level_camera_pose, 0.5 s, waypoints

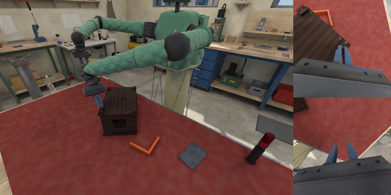R -490 393 1027, 1 100 0, -100 1 -8, 30. L -260 467 600, 34 79 -51, -83 0 -56, 6. Base. Camera 1434, 1 56 83, 100 -1 0
R378598507501600500400501492030 L435617400534579449417500444006 B500500500

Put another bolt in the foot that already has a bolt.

L435617400534579449417500444000
